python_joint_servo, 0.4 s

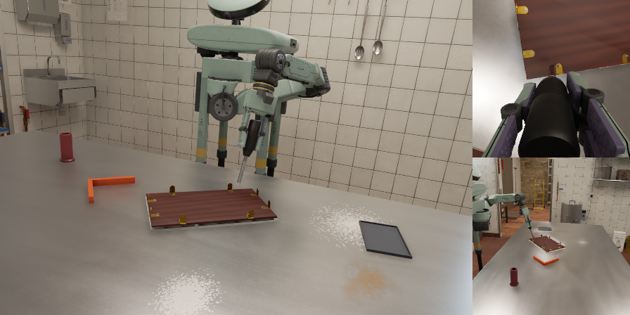R joints -112 107 66 127 65 79 -52, 551 216 156, 33 -7 -94, 48 -85 22, 34. Torso joints 545. Base. Camera 1494 492 403, -91 -30 -29, -34 94 8
arm.servo_j([-1.952, 1.860, 1.146, 2.217, 1.137, 1.381, -0.906])
arm.gripper.move(0.034)
torso.move(0.545)
base.move(0.000, 0.000, 0.000)

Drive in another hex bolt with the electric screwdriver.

arm.servo_j([-1.896, 1.907, 1.154, 2.189, 1.093, 1.403, -1.212])
arm.gripper.move(0.000)
